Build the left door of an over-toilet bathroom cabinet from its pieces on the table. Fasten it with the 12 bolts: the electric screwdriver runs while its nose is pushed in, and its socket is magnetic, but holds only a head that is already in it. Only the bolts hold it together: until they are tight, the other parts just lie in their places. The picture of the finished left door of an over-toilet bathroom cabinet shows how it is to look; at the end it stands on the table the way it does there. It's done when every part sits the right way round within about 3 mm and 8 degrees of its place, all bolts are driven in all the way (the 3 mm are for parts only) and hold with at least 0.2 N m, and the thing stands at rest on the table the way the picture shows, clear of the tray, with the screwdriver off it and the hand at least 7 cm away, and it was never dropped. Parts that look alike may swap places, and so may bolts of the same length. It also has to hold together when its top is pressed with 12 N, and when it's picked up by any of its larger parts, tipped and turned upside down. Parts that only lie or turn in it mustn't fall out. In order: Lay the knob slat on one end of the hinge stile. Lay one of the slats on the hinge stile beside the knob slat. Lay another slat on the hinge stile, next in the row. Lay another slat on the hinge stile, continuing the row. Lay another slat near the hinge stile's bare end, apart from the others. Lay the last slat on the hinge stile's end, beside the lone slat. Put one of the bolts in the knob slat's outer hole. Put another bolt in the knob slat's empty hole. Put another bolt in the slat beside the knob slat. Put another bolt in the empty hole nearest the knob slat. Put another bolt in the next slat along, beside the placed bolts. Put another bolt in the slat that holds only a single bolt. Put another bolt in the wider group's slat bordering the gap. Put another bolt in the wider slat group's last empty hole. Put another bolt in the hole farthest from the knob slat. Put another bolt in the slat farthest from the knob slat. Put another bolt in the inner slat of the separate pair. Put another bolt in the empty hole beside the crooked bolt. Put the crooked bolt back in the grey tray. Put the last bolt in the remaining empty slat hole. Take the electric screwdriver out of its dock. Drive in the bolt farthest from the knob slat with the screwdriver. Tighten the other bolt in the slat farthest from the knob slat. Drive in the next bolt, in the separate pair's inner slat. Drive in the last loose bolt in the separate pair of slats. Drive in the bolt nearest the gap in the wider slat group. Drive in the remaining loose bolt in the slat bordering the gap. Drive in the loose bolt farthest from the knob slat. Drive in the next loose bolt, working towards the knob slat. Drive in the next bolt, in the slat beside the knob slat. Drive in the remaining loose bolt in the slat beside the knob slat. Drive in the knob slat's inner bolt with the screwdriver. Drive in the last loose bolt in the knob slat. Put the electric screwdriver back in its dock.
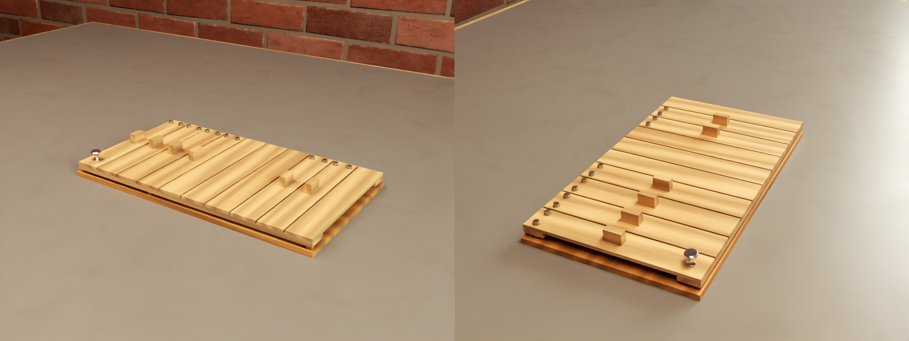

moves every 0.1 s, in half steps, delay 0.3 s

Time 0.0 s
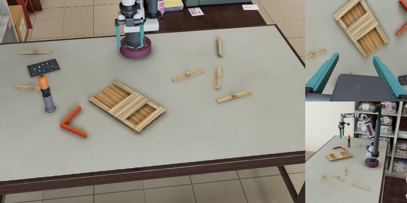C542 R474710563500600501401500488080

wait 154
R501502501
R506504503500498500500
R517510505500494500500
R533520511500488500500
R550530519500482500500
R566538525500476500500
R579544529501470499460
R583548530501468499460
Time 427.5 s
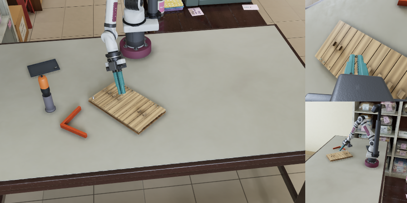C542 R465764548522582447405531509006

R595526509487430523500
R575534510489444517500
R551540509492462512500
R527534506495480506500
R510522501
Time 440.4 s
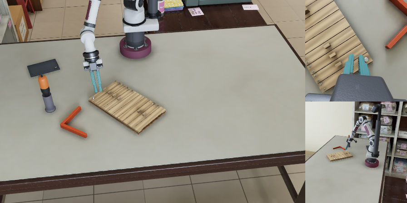C542 R432769559512594467402507483010

R405508559514530502500
R408506565516530501500
R411506570516528501500
R415508574514528499500
R420510578514530499500
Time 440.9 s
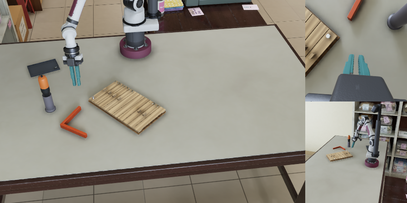C542 R406771573504597476401507510010

R426512581514530499500
R430512585514528497500
R433510591514528497500
R440508595514528497500
R446508594513528495500
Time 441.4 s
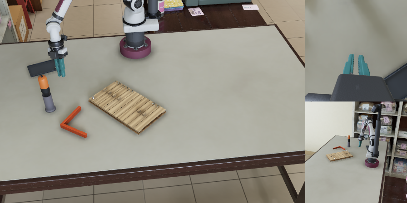C542 R385773594502599486407507535010

R458510584511524497500
R470508568508520497500
R481506545507514498500
R491504524
R496500510503502500500
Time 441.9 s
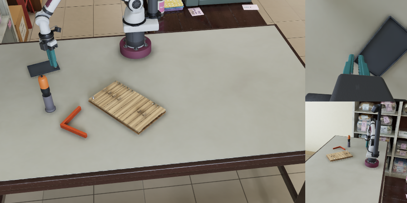C542 R372775617505600495418506557010

R497500503
hold
hold
hold
hold
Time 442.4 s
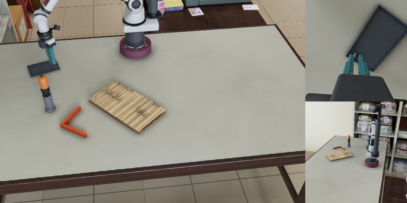C542 R370776622506600497421506561010

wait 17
R503504500
R503514500500498500500
R506524500500496500500
R506526500500496500500
R504520498500496500500
R501512499
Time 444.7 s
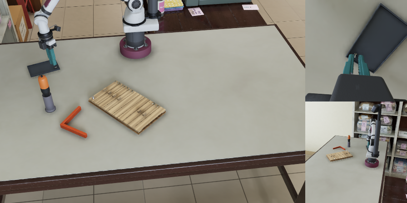C542 R370778622505600498420506560010

R500510500
R500510500
R500510500
R500506500
R500506500
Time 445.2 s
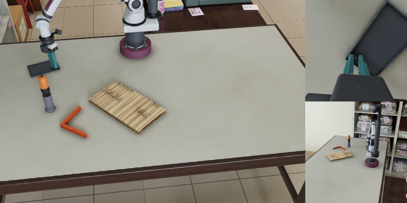C542 R371782622506600498419506558010

R500506500500500500490
hold
hold
hold
hold
hold
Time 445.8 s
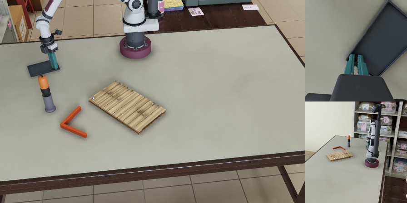C542 R371783622506600497419507558006

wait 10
R497504503
R497498503
R497490503501492501500
R497480503501476501500
R497480503501458501500
R494488503500444500500
R494502503500442500500
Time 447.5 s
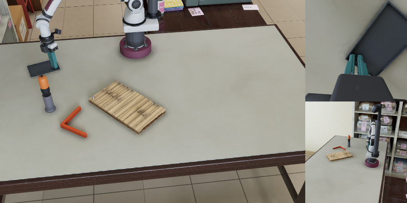C542 R371781622506600498416506554006

R494516503500452500500
R496522502500468500500
R499518501500486500500
hold
R500504500
